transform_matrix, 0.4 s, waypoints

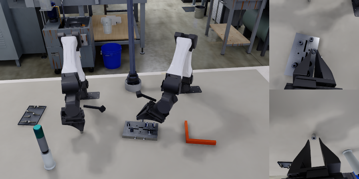R 355 -272 38, 4 -19 -98, 97 24 0, 31. L 341 2 69, -10 -60 -79, -98 18 -1, 15. Camera 1211 -80 847, -81 6 -58, 8 100 -1
right matrix: -0.234 0.971 0.045 0.355 0.953 0.239 -0.189 -0.272 -0.194 -0.002 -0.981 0.038; gripper: 0.031
left matrix: -0.150 -0.984 -0.096 0.341 -0.780 0.178 -0.599 0.002 0.607 -0.015 -0.795 0.069; gripper: 0.015

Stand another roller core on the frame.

left matrix: -0.149 -0.985 -0.086 0.392 -0.788 0.171 -0.591 0.006 0.597 -0.021 -0.802 0.063; gripper: 0.011
